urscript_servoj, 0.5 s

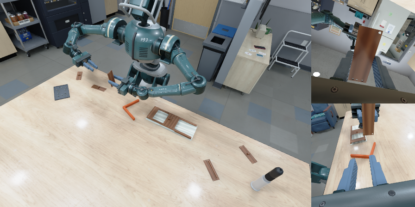R joints 48 77 -53 119 -33 53 -75, 366 -155 987, 0 95 -32, 100 0 1, 24. L joints 78 57 -96 114 6 32 -102, 398 26 998, 0 -100 0, 99 0 -17, 38. Torso joints 327. Base. Camera 977 576 1612, -64 -29 -71, -49 87 9
servoj([0.8405, 1.3464, -0.9297, 2.0851, -0.5830, 0.9231, -1.3102]) # right
rq_move(199) # right
servoj([1.3637, 0.9865, -1.6708, 1.9972, 0.1063, 0.5658, -1.7760]) # left
rq_move(167) # left
set_torso([0.327])
set_base([0.000, 0.000, 0.0000])

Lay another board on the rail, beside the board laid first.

servoj([0.8359, 1.5522, -0.9327, 2.1016, -0.8931, 1.1303, -1.4806]) # right
rq_move(176) # left
set_base([0.000, 0.000, 0.0001])
